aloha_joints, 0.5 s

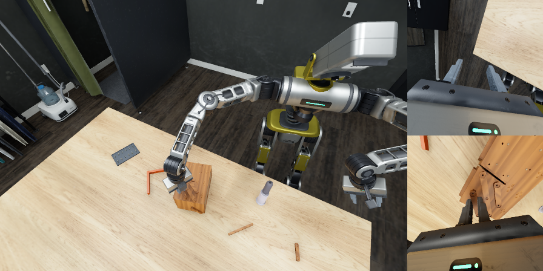R joints 102 51 -125 50 -68 77 124, 525 -493 173, -1 0 -100, -76 65 0, 13. L joints 112 28 -110 103 -89 105 59, 441 199 276, 9 52 -85, -15 -83 -53, 56. Torso joints 420. Base. Camera 837 -275 1000, -59 -19 -78, -26 96 -3
[1.951, 0.495, -1.912, 1.790, -1.560, 1.841, 1.021, 0.51, 1.778, 0.889, -2.177, 0.868, -1.178, 1.337, 2.172, 0.12, 0.420, 0.000, 0.000, 0.000]

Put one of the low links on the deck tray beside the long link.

[1.948, 0.495, -1.912, 1.790, -1.562, 1.840, 1.023, 0.51, 1.759, 0.887, -2.174, 0.862, -1.176, 1.321, 2.165, 0.00, 0.420, 0.000, 0.000, 0.000]
